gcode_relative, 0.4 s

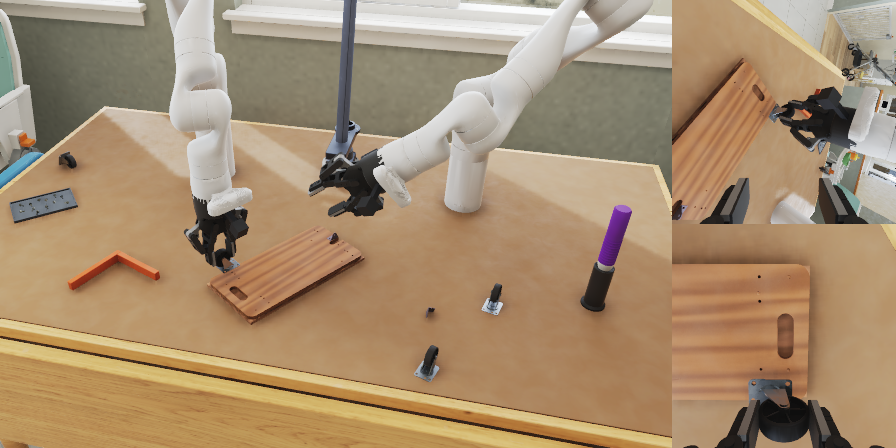R 501 -142 95, -1 1 -100, 82 -57 -1, 38. L 470 76 234, 0 -81 -59, 18 -58 79, 54. Camera 1430 303 868, -80 -18 -57, -22 98 0

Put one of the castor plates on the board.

T1 G91 G1 X0.7 Y-0.7 Z-21.3 A-0.3 B-0.1 C-0.3 S25.1
T2 G91 G1 X0.0 Y-0.1 Z3.2 A0.0 B-7.2 C-5.1 S54.4
